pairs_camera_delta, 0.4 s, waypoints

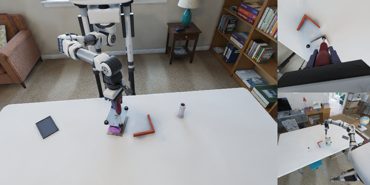R -102 57 784, 2 72 69, -43 63 -64, 37. Base. Camera 851, -1 -73 -69

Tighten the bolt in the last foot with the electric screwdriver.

position x=+0 y=+2 z=+2 grip=-10 | base forward=+0 left=+0 turn_left=+0.0
